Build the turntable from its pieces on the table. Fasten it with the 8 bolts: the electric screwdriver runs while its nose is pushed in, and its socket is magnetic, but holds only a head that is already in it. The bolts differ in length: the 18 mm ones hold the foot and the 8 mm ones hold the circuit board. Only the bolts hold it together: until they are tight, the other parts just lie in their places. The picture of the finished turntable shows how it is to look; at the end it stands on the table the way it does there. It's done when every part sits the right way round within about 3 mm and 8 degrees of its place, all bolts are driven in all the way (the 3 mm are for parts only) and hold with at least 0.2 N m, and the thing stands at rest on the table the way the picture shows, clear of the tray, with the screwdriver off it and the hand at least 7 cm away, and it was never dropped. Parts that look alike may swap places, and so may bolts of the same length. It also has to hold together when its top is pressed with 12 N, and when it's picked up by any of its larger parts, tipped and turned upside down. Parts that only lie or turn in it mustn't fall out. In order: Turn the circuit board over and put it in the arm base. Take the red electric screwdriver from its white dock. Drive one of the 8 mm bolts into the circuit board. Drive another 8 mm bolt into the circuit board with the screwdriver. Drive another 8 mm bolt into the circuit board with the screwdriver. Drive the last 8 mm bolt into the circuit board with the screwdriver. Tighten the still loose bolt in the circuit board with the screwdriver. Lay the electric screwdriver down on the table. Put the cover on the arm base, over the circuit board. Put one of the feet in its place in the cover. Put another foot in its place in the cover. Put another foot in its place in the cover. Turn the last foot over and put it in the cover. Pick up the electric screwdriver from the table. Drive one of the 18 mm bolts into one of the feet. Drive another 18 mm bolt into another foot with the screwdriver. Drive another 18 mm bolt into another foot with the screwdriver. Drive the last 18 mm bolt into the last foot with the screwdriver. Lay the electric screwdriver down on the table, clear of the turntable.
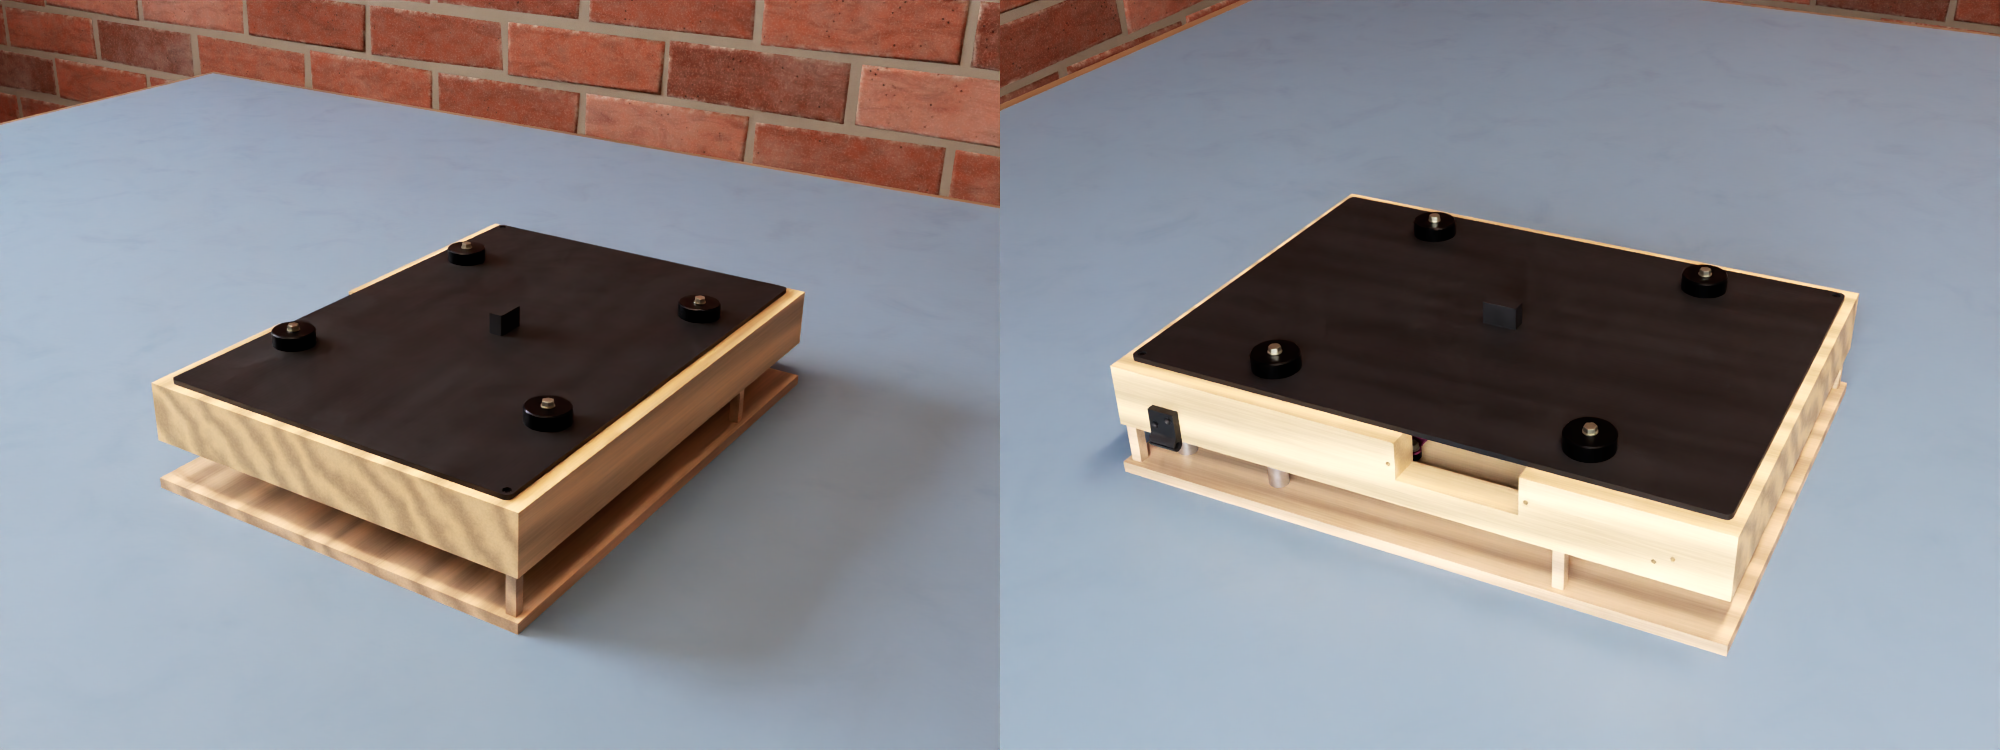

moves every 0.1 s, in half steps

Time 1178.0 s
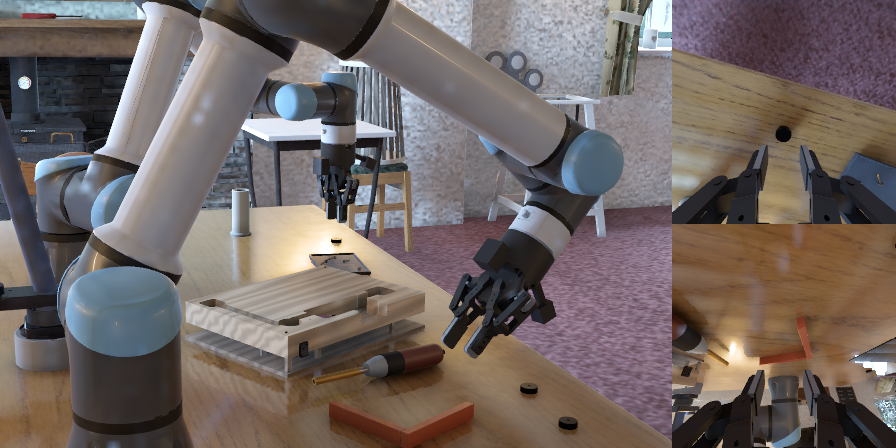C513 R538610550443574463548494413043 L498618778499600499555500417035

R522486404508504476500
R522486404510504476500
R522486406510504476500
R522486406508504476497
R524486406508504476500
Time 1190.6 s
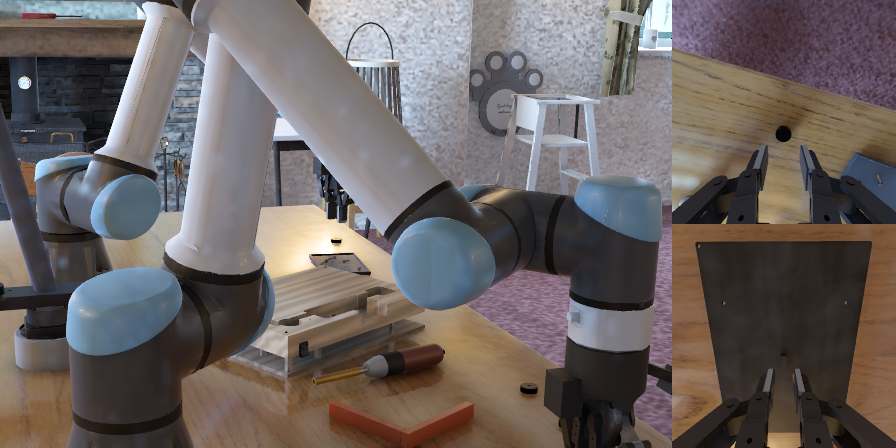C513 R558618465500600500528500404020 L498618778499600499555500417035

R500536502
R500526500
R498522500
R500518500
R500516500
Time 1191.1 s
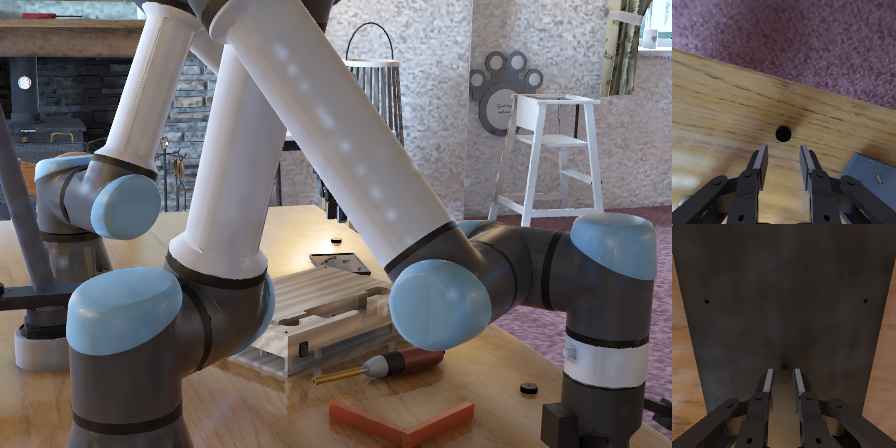C513 R558627465500600500528500404020 L498618778499600499555500417035

hold
R500502500
hold
hold
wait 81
R500500500500500500480
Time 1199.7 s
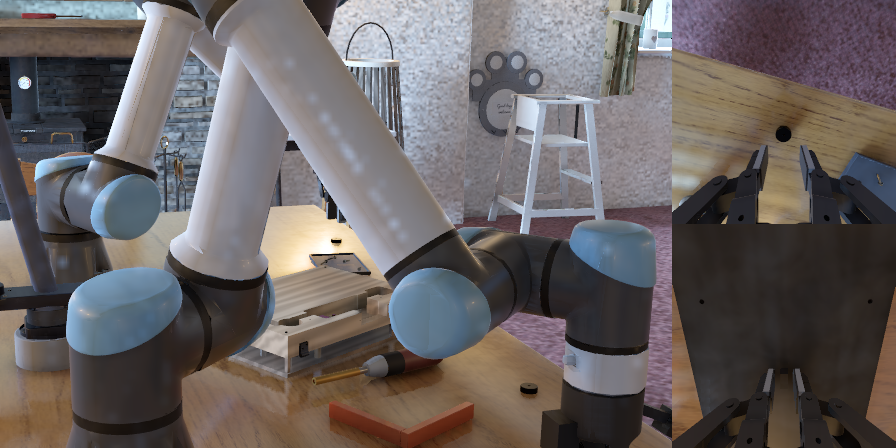C513 R558628465500600500528500404018 L498618778499600499555500417035

hold
R500500500
hold
R500498500
R500486500
R500472500
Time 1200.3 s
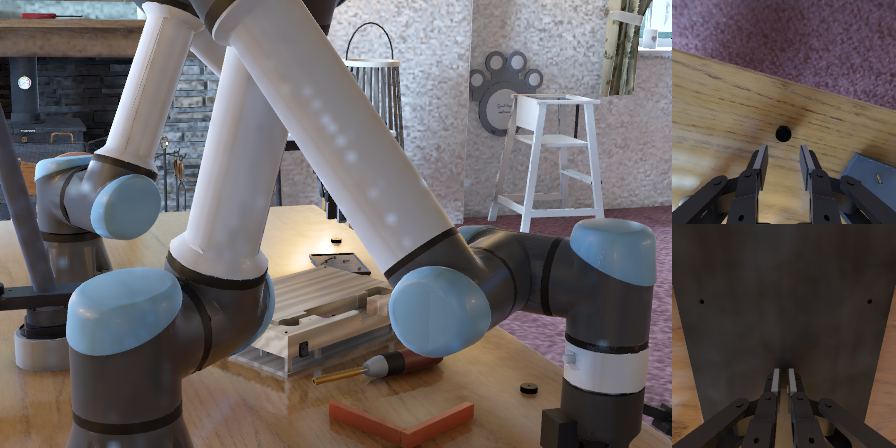C513 R558628465500600500528500404007 L498618778499600499555500417035

R498458504
R494454514500498500500
R487458530500496500500
R479470546500496502500
R471482561500494502500
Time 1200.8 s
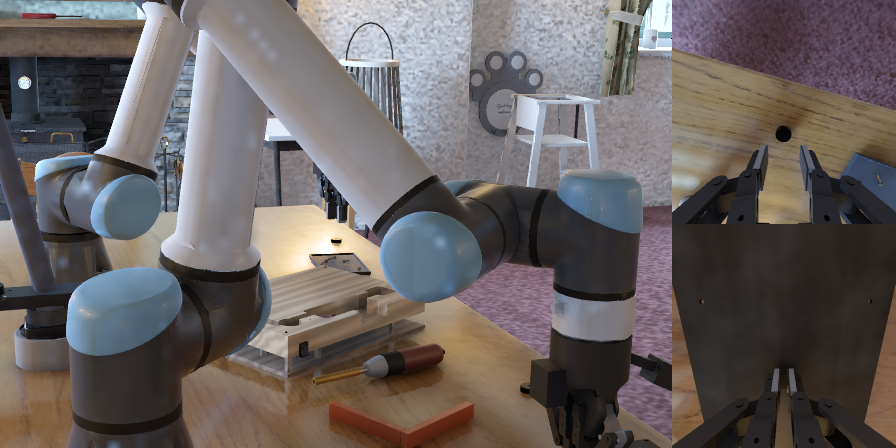C513 R555617471500600500530500405007 L498618778499600499555500417035

R465488575500492500500
R460490583500494500500
R458490585502494500500
R460490585502492502500
R460492585502492502500
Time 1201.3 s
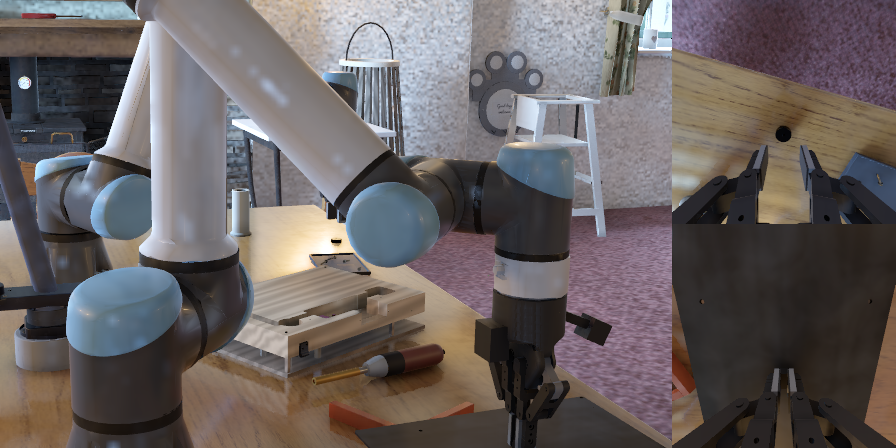C513 R544614494500600499536499407007 L498618778499600499555500417035

R460492587502492500500
R460492587502492500500
R460490587500492500500
R460490587502492500500
R460490587502492502500
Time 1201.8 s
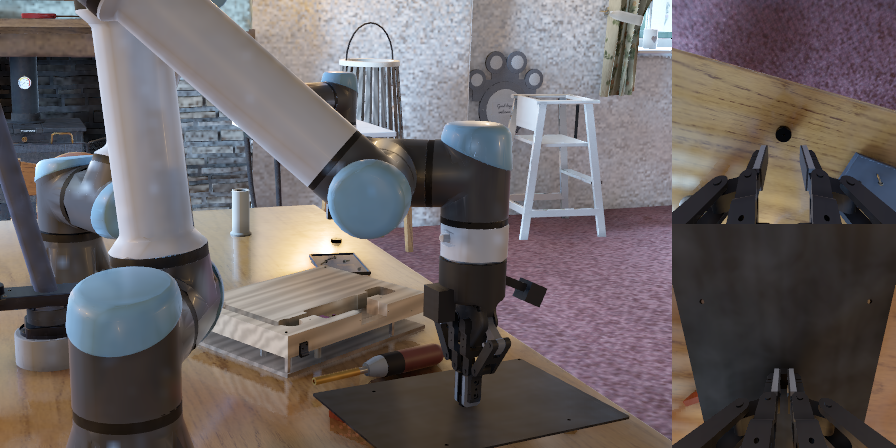C513 R532611518501600499543499410007 L498618778499600499555500417035

R460490585502492502500
R460490585502492500500
R460490585502492500500
R460490585502492500500
R462490587502492500500
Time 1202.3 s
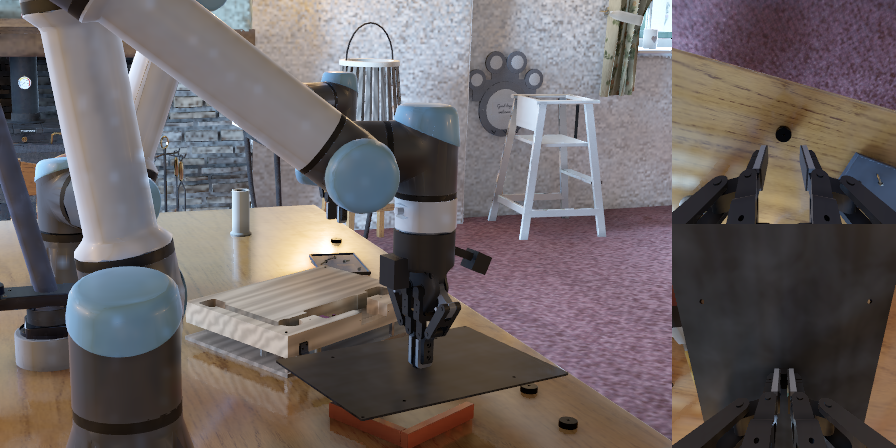C513 R521609541501600499550499413007 L498618778499600499555500417035

R462492587502492502500
R460492587502492502500
R460492587502492500500
R462490587502492500500
R460490587502492502500
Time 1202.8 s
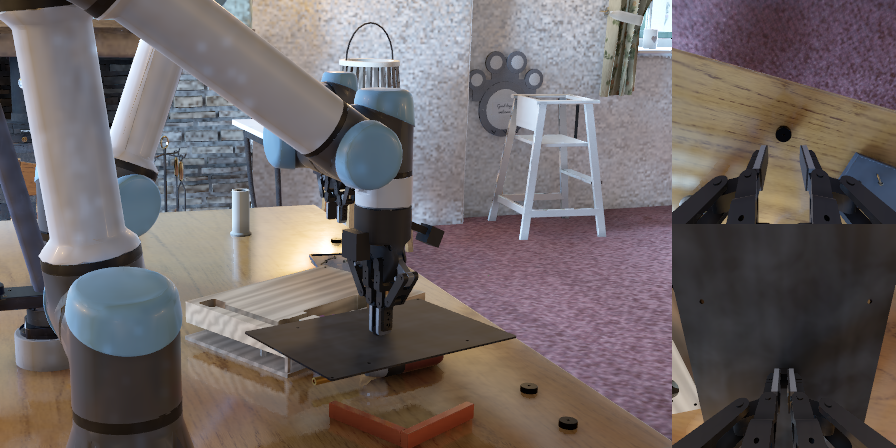C513 R510607565501600499556499417007 L498618778499600499555500417035

R460490587504492502500
R460492587502492500500
R460490589502492500500
R460490587502492502500
R462492587502492502500
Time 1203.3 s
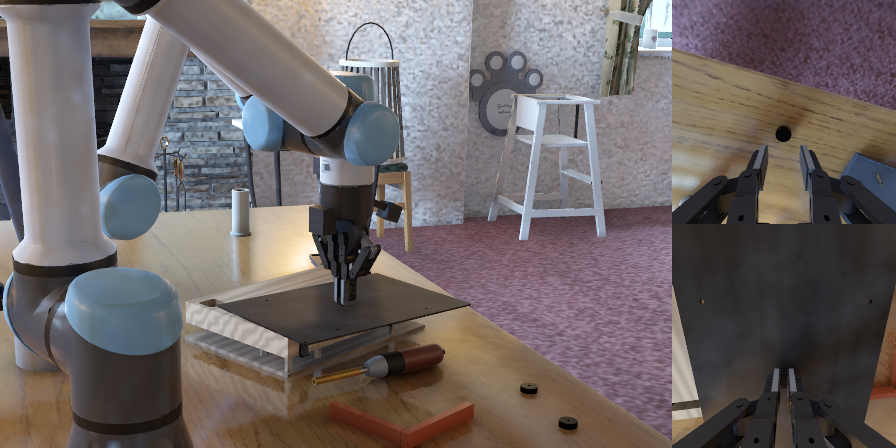C513 R499604587500600499562499421007 L498618778499600499555500417035

R462492589502492500500
R462492589502492500500
R460492587502492500500
R460492587502492502500
R460490587504492502500
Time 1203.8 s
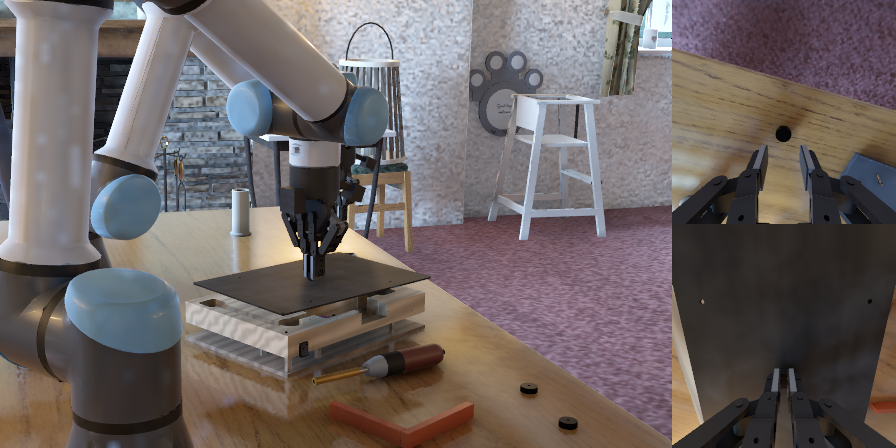C513 R488602610501600499568499426007 L498618778499600499555500417035

R460492585502492502500
R467502575502494500500
R475516562502494500500
R485528540
R494536520
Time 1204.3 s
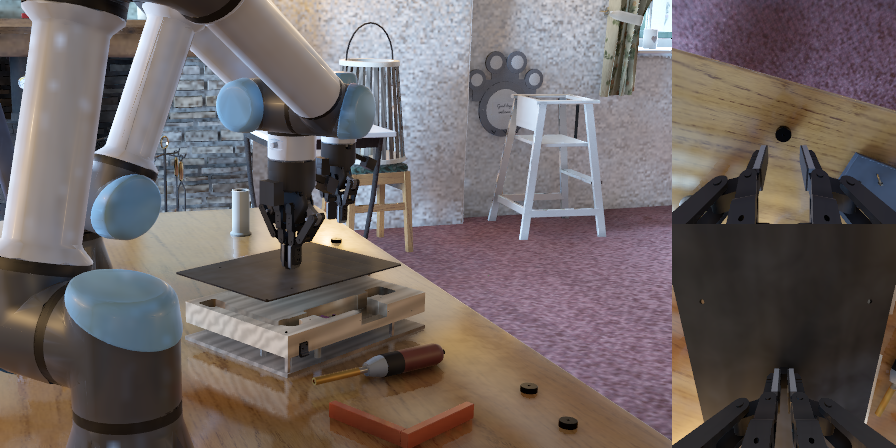C513 R478604631500600499572499431007 L498618778499600499555500417035

R498534508
R500526502
R500512500
hold
hold
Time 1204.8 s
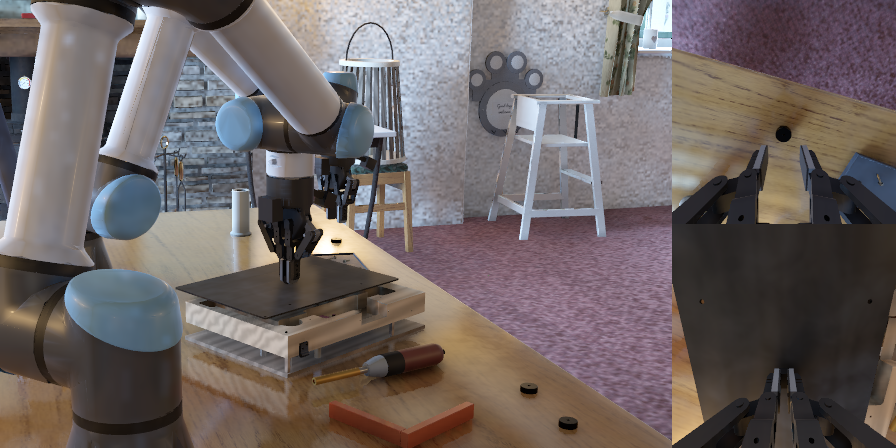C513 R478610632500600500572500431007 L498618778499600499555500417035

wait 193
R502500500
R508502494
R514502486
R520502480
R522502478
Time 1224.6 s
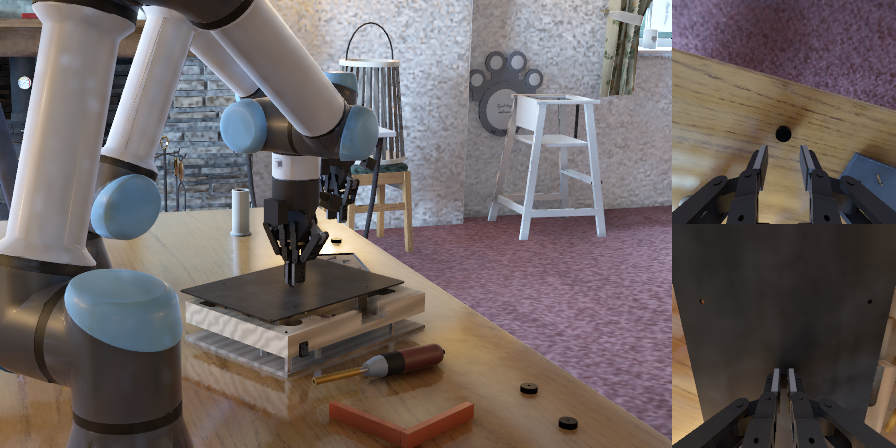C513 R481610629500600500572500431007 L498618778499600499555500417035

R522502478
R522502480
R514506488498498498500
R508508494
R502506498
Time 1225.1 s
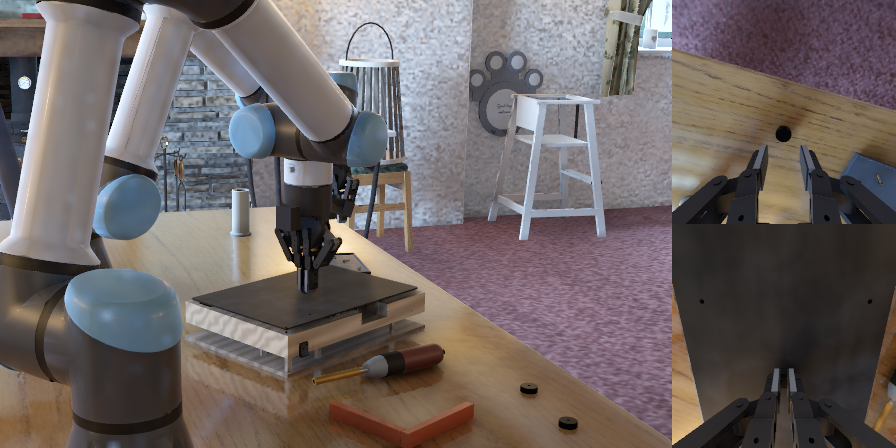C513 R485612625501600499573499431007 L498618778499600499555500417035

R500504500
R500504500
R502502498
R502502500
hold
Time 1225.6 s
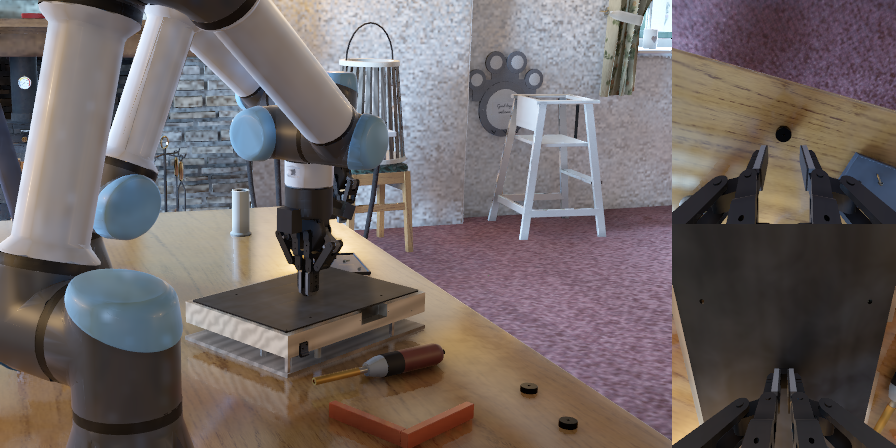C513 R485613625500600499573499431007 L498618778499600499555500417035

hold
R500500502
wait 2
R498500500
hold
R500500500
hold
R502500500
R504500500
R500500500
R498500500
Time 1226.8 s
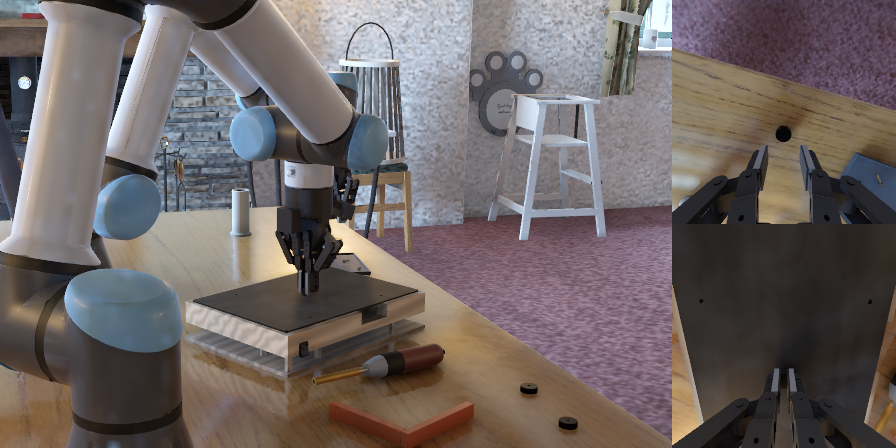C513 R485613625501600499573499431007 L498618778499600499555500417035

hold
R500502500
hold
hold
hold
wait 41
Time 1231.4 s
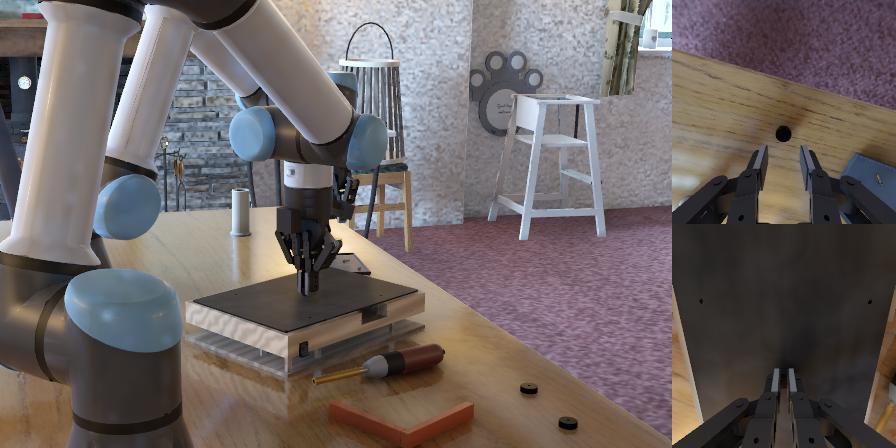C513 R485613625501600499573499431007 L498618778499600499555500417035

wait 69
R500508500
R500514500
R500518500
R500520500
R500520498
hold
R498520496
hold
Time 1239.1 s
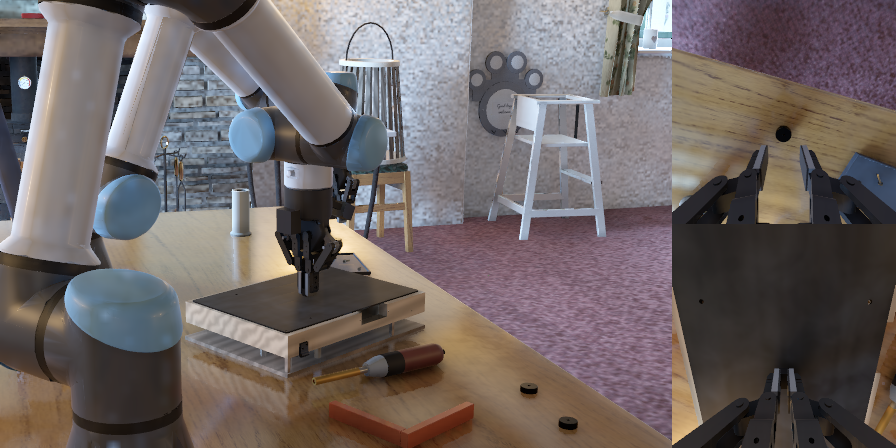C513 R485613625501600500573499431007 L498618778499600499555500417035

R498522496500500502500
hold
hold
hold
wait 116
R498516496
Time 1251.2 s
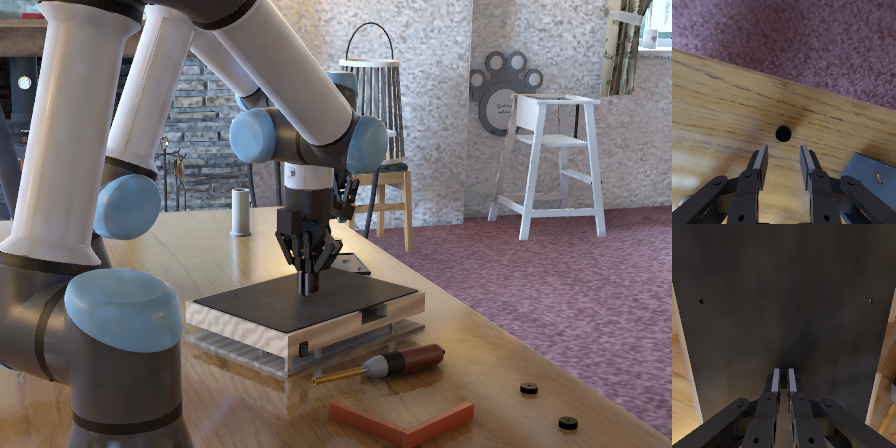C513 R485613625500600501573500431007 L498618778499600499555500417035

R498510496498500500514
R498508496498500500513
R500504498500500500500
R500502500
hold
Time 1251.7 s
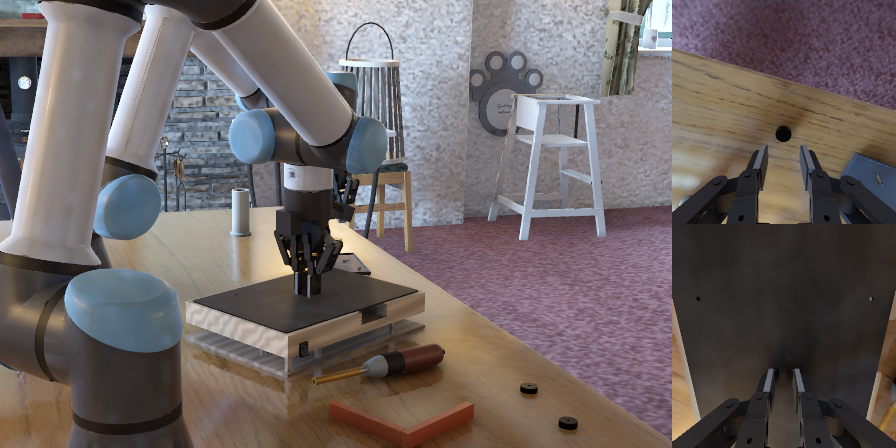C513 R485613624500600500573500431020 L498618778499600499555500417035

hold
hold
hold
hold
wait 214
L500502500
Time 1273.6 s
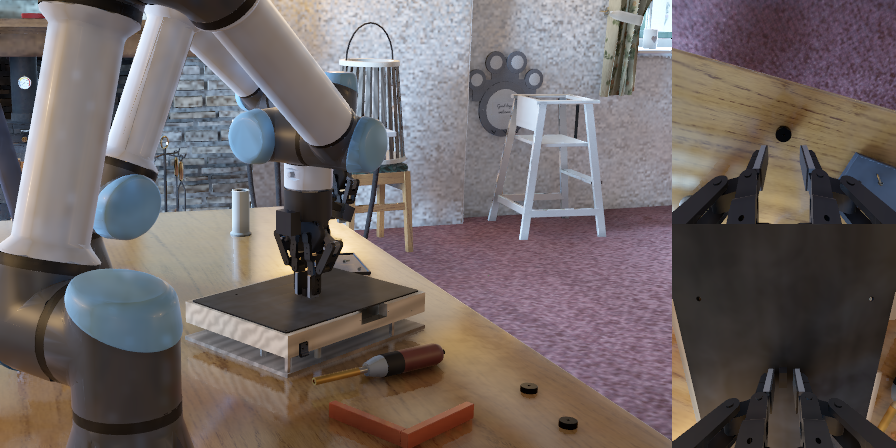C513 R485613624500600500573500431020 L498618778499600499555500417035

L500512500
L500524502
L500534502
L500538502
L500534502
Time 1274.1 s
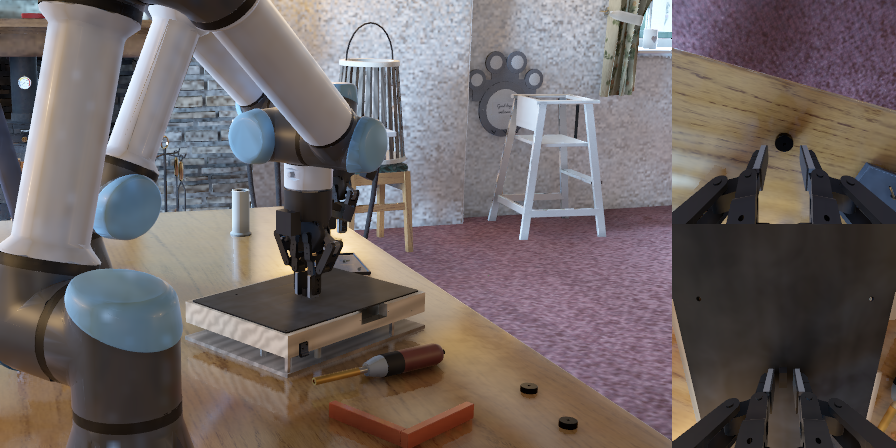C513 R485613624500600500573500431020 L498624778499600499555500417035

L500526500
L500520500
L500514500
hold
hold
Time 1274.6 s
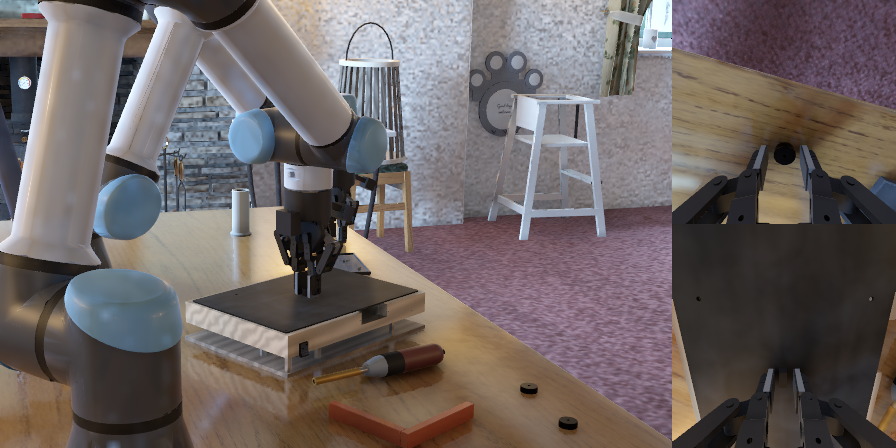C513 R485613624500600500573500431020 L498629778499600499555500417035

hold
hold
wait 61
L500500500500500500465
R500494500
R500480502
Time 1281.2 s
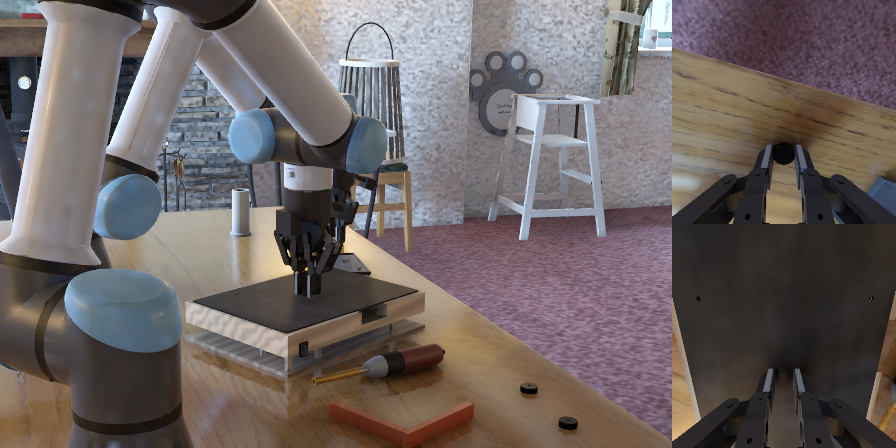C513 R485613624500600500573500431020 L498629778499600499555500417023

R506464500 L500492500
R510456492500500500505 L500478500
R524464482500502500500 L498464492
R543482473500506500500 L494456480500502500500
R559496459500508500500 L489462458500504500500
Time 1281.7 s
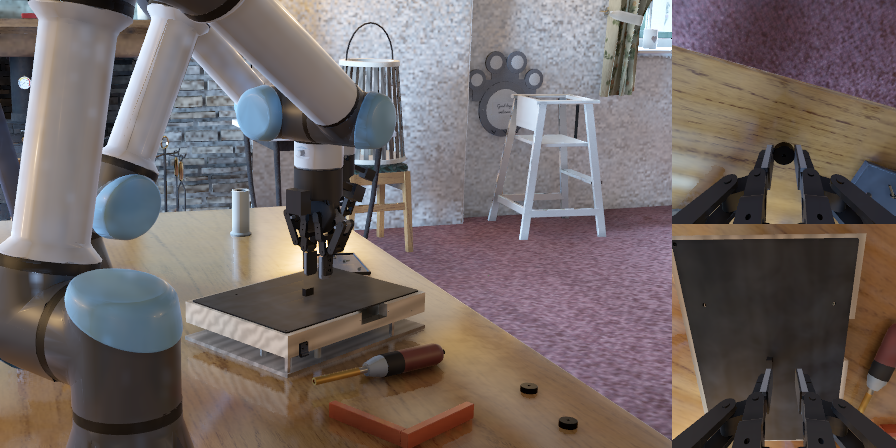C513 R491605621500600500571500430025 L497622776500600499555500416023

R567502451500506500500 L483476438500506500500
R573506445500508500500 L479486420500508502500
R573506445500508500505 L476488410500508502500
R575506445498508500500 L476486406498510500500
R577506443498508500497 L476486406498510500500
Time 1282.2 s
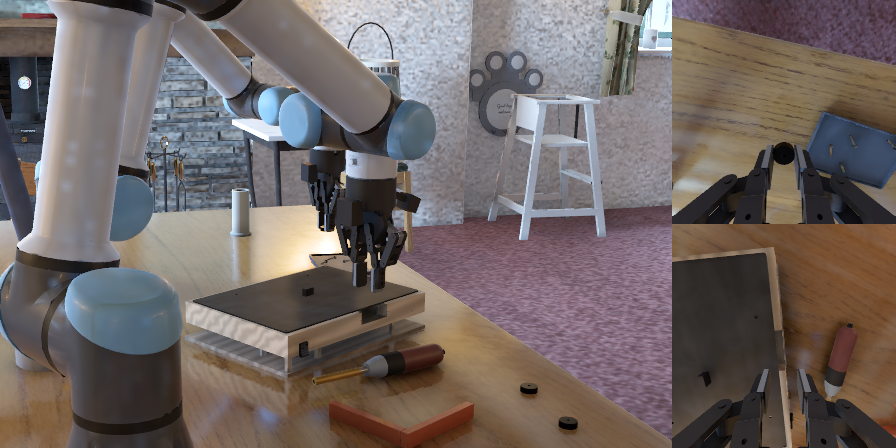C513 R511606606500600501566501425030 L492617754500600500548500412023

R577506443500508498500 L474486405498508502500
R575506445500508498500 L474486403500508502500
R573508445498508500500 L474486405500510500500
R575508443498508500504 L474486405498510500500
R577506443500508498500 L476484404498510500500
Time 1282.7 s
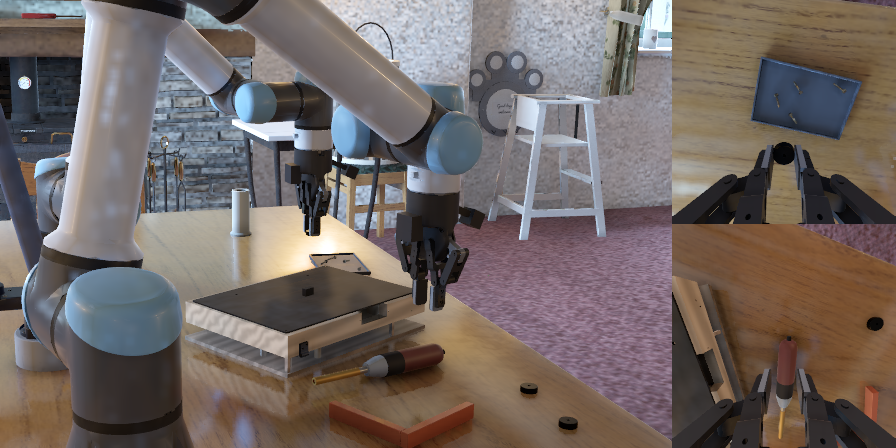C513 R532608591499600500560501420033 L485613728499600500540500409023

R577504445500508498500 L474486403498510502500
R575504443500508498500 L474486405498508502500
R575508443498508500503 L474486405498508500500
R573508445498508500500 L474486405498510500500
R571506445500508498500 L474486405498510500500
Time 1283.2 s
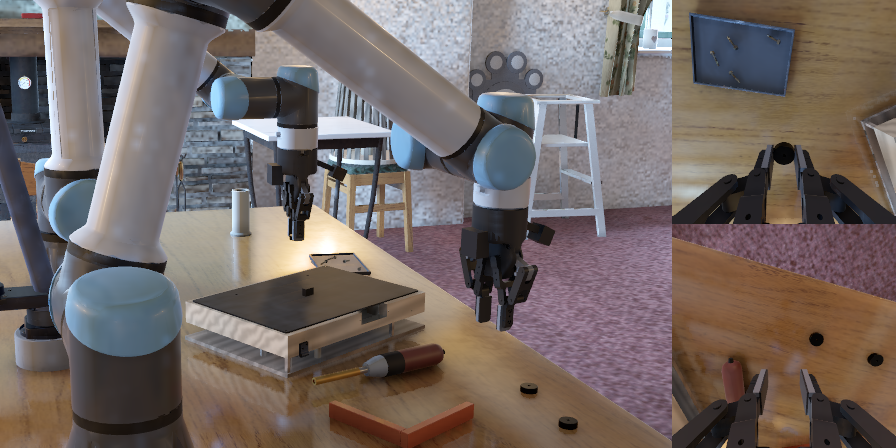C513 R553609575499600500554501416035 L477609701499600500532501405023

R559516455500508498500 L474486405498508500500
R543530469 L476486408498508500500
R524536482 L474488405498510502500
R510530494 L474488407498510502500
R500518500 L476486406498510500500
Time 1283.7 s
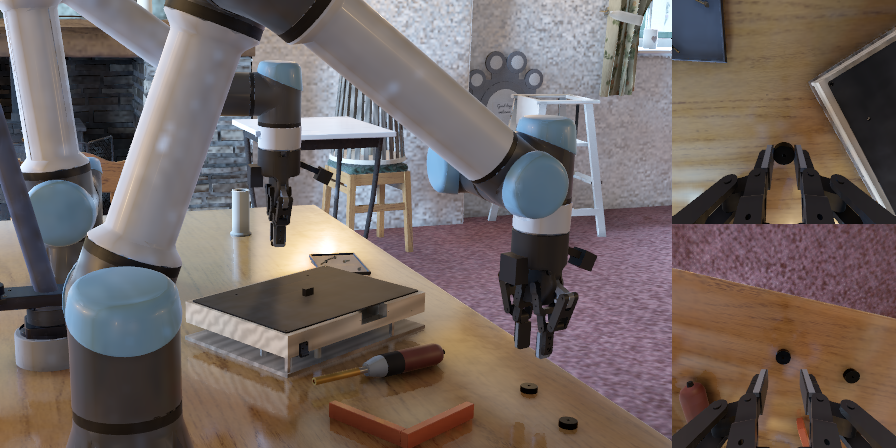C513 R563616568500600501551501414035 L470606676499600501524501403023

R498506502 L476486406498508500500
L474486403498508500500
L474488401498510500500
R500500500 L476488404498510500500
L476486408498508502500
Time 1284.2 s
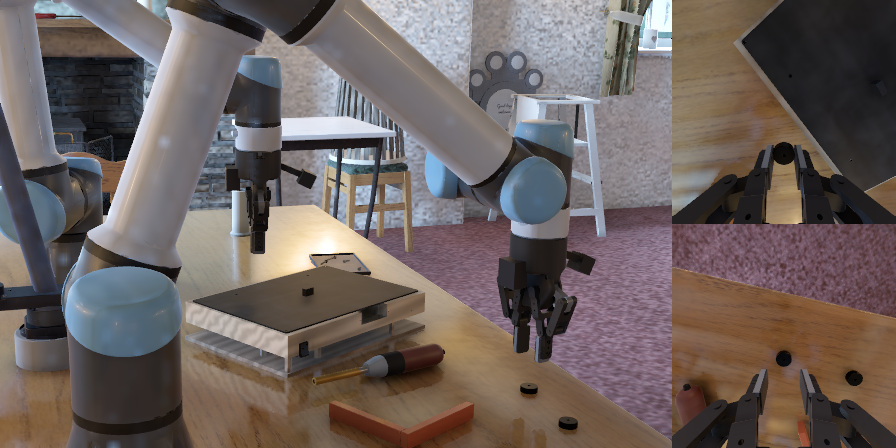C513 R563617568500600500551500414035 L463602649499600502515502401023

L476484410496508502500
L478486410496510500500
L481496420498508500500
L483512436498506502500
L489524460
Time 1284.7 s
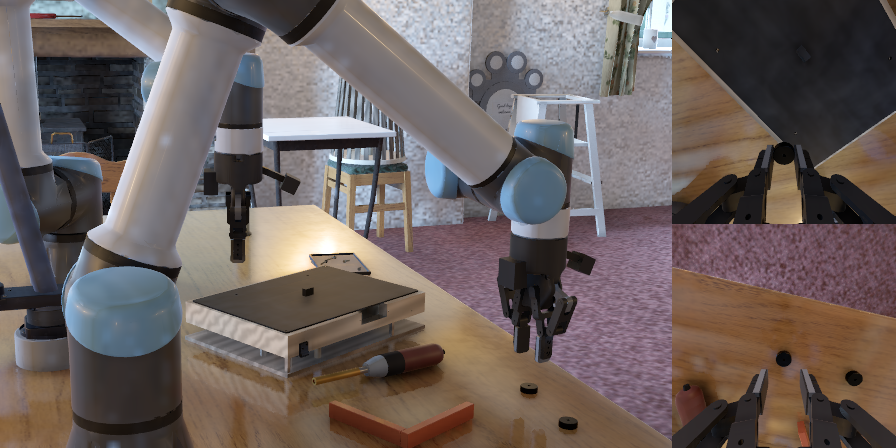C513 R563617568500600500551500414035 L457601627499600501508501400023

L496528482
L502518496
L502508500
hold
hold
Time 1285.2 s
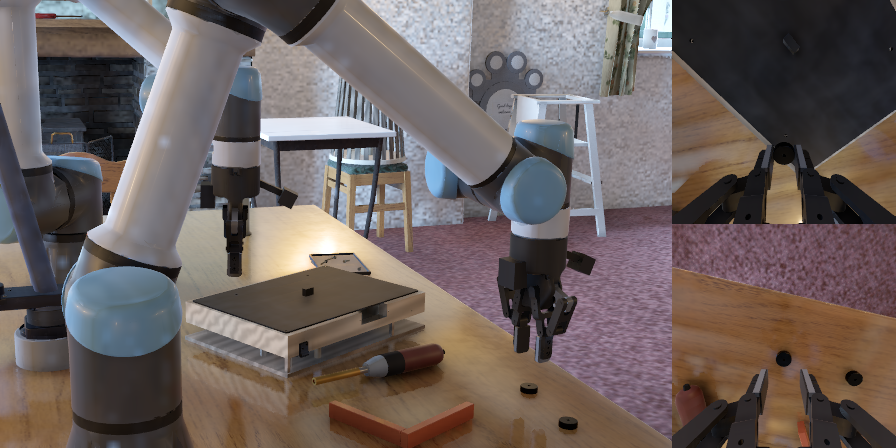C513 R563617568500600500551500414035 L457605625498600500507500400023

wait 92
L500502500
L500510500
L502520498
L502526498
L502528498500500498500
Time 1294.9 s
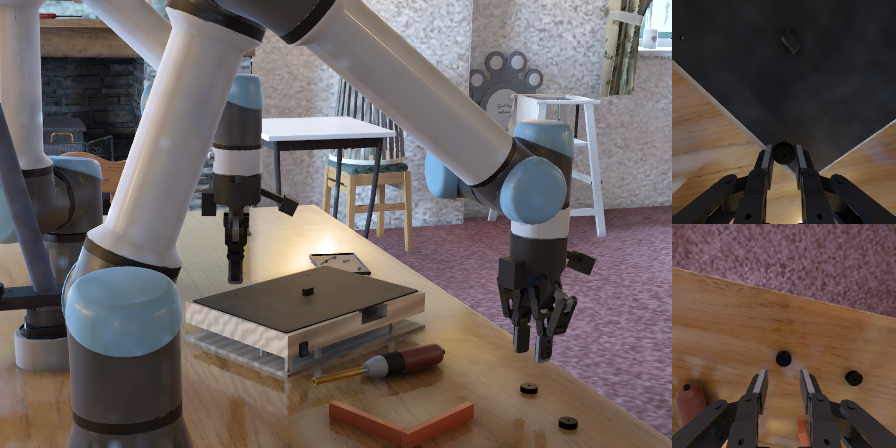C513 R563617568500600500551500414035 L457609624498600500507500400023

L502524498
L500516500
L500512500
L500508500
L500504500
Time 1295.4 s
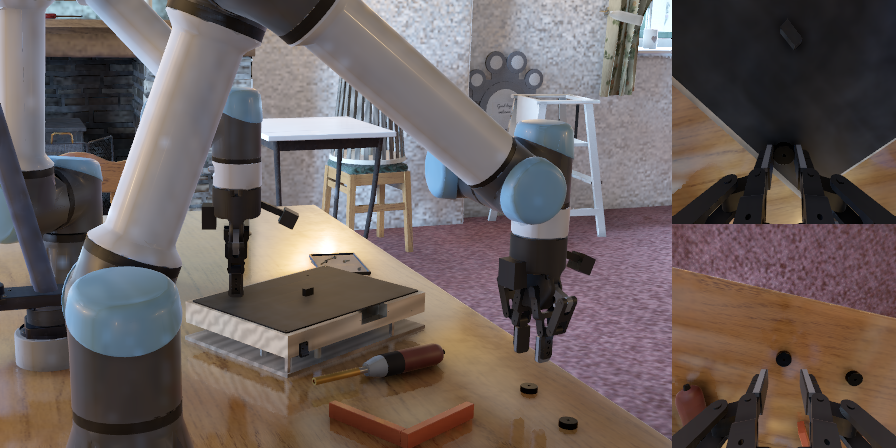C513 R563617568500600500551500414035 L457613624499600500507500400023

hold
hold
L500502500
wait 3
L500502500500500500514
L500502500500500500511
hold
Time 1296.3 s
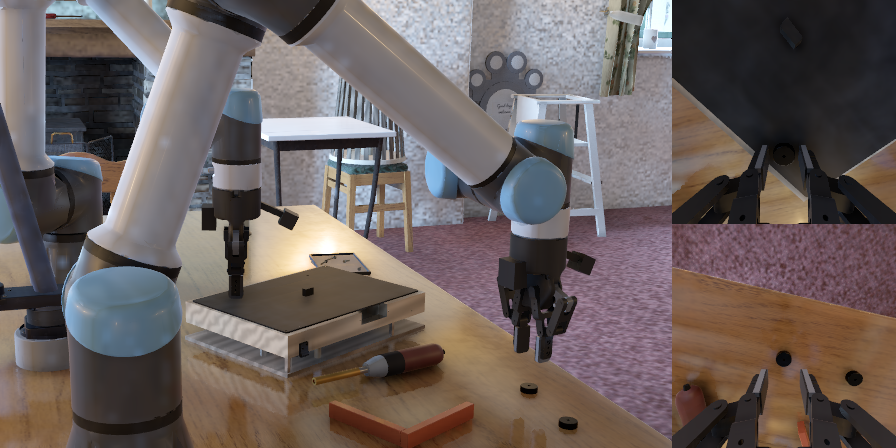C513 R563617568500600500551500414035 L457613624499600500507500400034

hold
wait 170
R500502500
R500510500
R500522500
R500534500
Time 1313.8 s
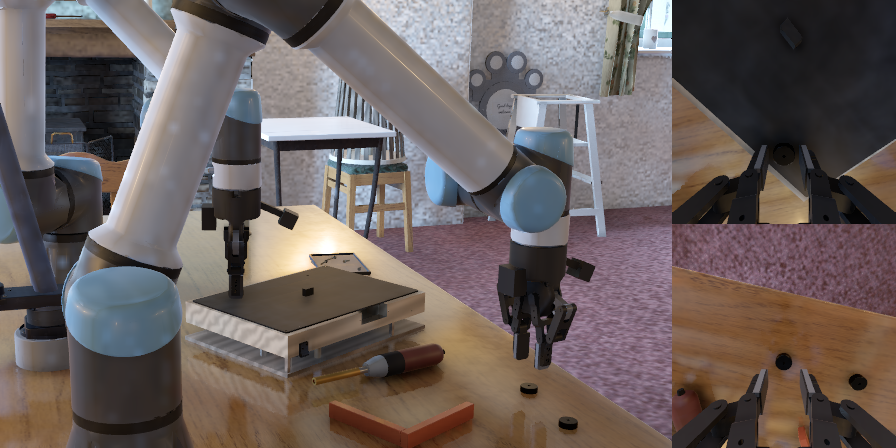C513 R563621568500600500551500414035 L457613624499600500507500400034

R498538500
R498534500
R498528500
R500520500
R500516500
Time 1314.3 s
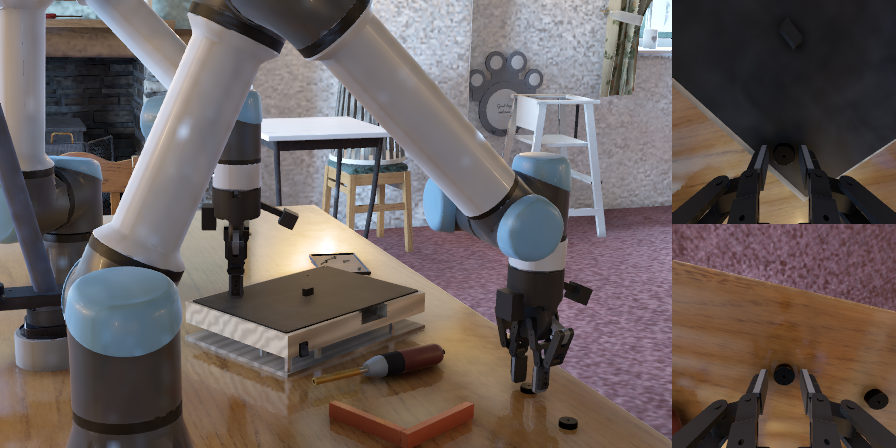C513 R563628568500600500551500414035 L457613624499600500507500400034

R500510500
hold
hold
hold
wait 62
R500500500500502500465 L500498500
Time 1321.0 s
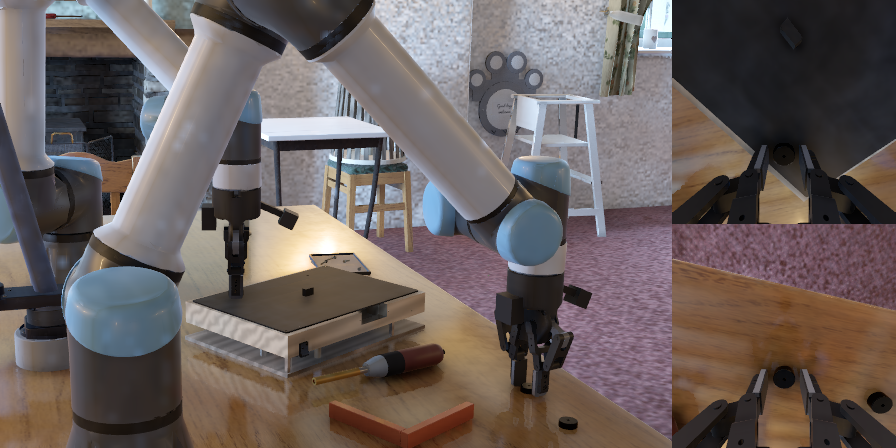C513 R563629568500600500550500414035 L457613624499600500507500400034

L500488500
R500498500 L500474500
R500488500 L500462506
R500474502 L500452514500500500504
R492462504 L499454530
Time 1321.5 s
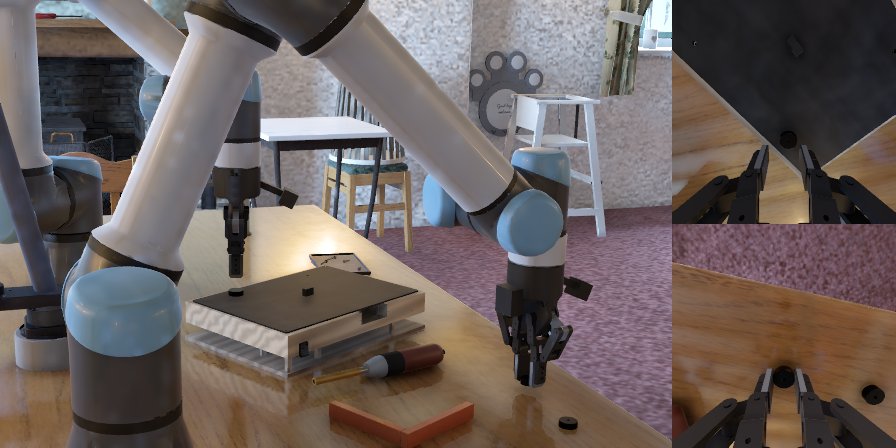C513 R563625568500600500550500413023 L457604626499600500507500400038

R480456508 L499460546
R460460515 L499466566
R440468523 L499466580502502502500
R423474529 L498466586
R413474532 L498466590
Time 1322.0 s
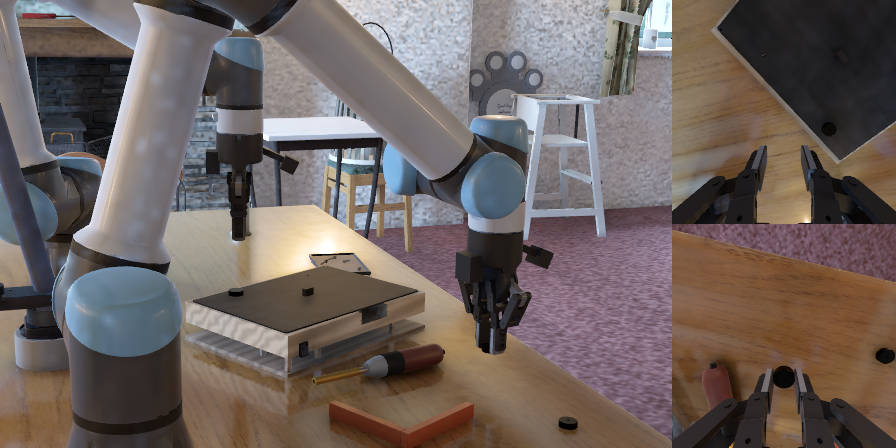C513 R547616574501600500550500413023 L457594646499600499506499400038

R409474534 L496466590
R407474534 L496464590502500500500
R409474532 L498462588
R411474534 L498462588502500500504
R411474534 L498464590
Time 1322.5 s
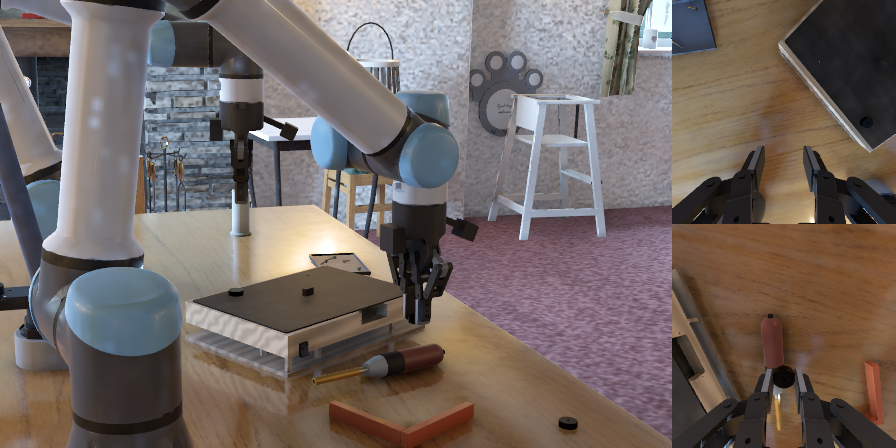C513 R522609583501600500550500413023 L456584671500600499506499400041

R409474534 L498464590502500502496
R411474534 L498464588
R411474532 L496466586
R413474532 L499470576
R415474532 L501474566
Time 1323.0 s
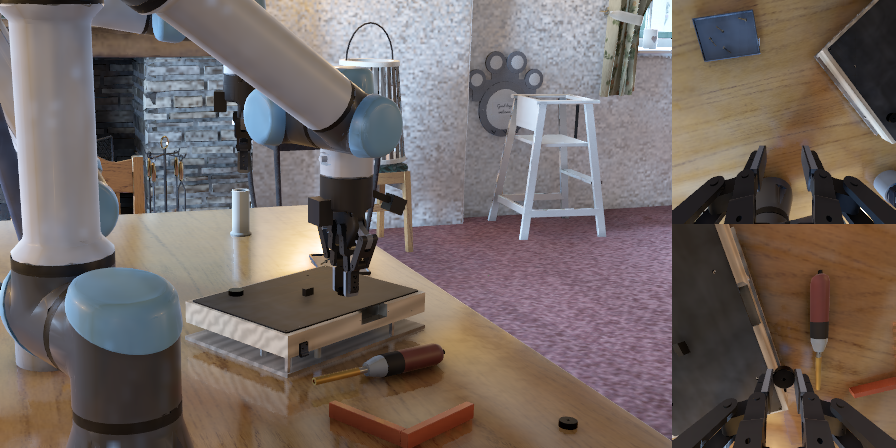C513 R497601592501600500550500413023 L455575693499600498506498400039

R427488529 L499482548
R444506523 L499488532502502500500
R468518513 L500494516502502500504
R488522506
R498516500 L500500500502498500496
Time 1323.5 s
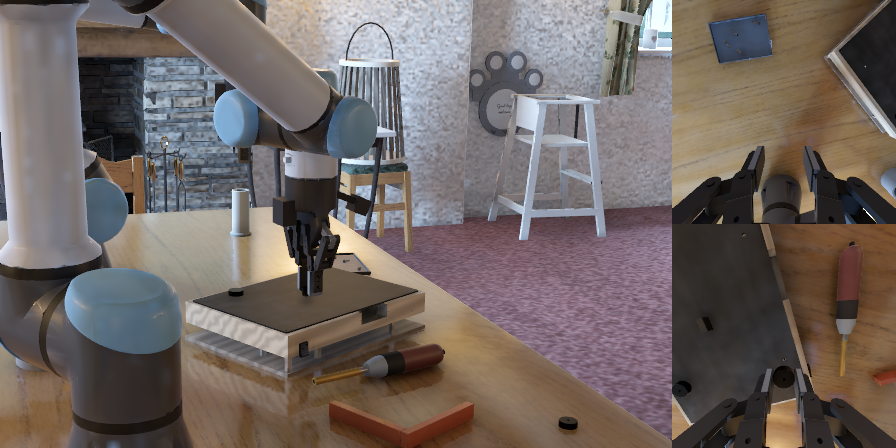C513 R487604596500600500550500413023 L455573699499600499505499400043

hold
R502500500
hold
hold
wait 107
R500506500
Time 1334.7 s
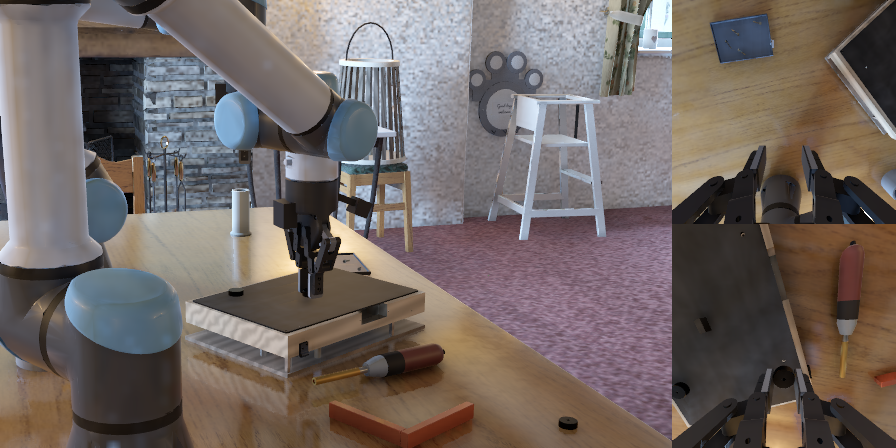C513 R487604596500600501550500413023 L455573699499600500506500400040

R500516500
R500524500
R500530500
R500528500
R500522500
